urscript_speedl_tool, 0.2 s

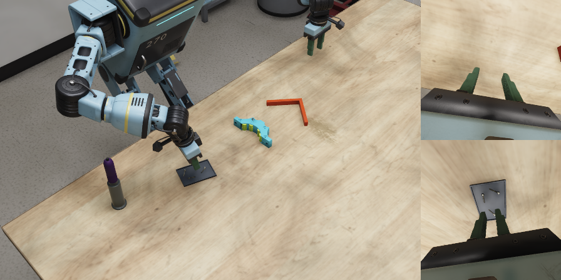R -96 1197 1105, 19 98 9, -46 1 89, 20. L 364 1149 1648, 0 100 0, -70 0 -71, 50. Base. Camera 1251, -3 70 71, 100 4 0

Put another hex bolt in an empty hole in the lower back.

speedl(in_tool([0.076, -0.044, 0.025, 0.09, -0.27, 0.45]), a=5) # right
rq_move(208) # right
speedl(in_tool([0.000, 0.000, 0.000, 0.00, 0.00, 0.00]), a=5) # left
rq_move(138) # left
set_base([0.000, 0.000, 0.00])
